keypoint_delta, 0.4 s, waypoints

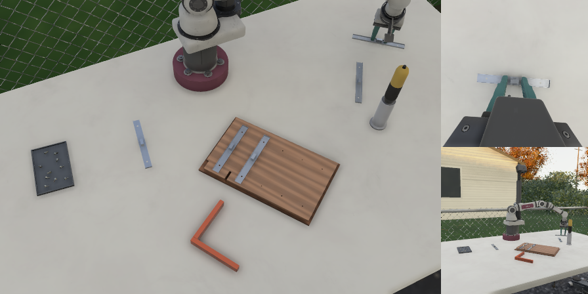R 518 1054 1140, 10 94 33, 96 0 -29, 30. Camera 1071, 0 83 56, 100 0 0

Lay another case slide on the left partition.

R500500500528499492471499509
